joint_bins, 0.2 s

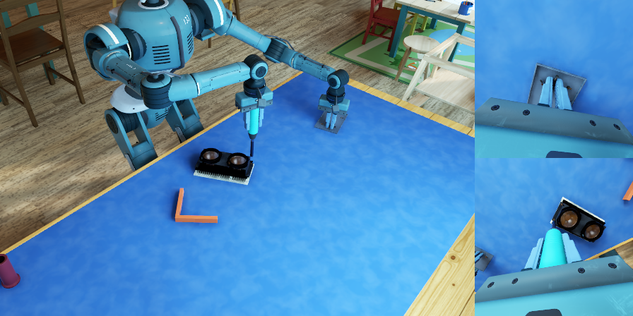R joints 92 9 -89 81 -89 92 -87, 476 18 199, 1 0 -100, -36 -93 0, 34. L joints 46 41 -36 60 52 -91 115, 537 421 15, 0 0 -100, -93 -36 0, 7. Torso joints 370. Base. Camera 1230 -883 1056, -51 56 -65, 73 68 2

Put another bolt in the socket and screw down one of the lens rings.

128 128 128 128 128 128 128 0 128 128 128 128 128 128 128 10 128 128 128 128
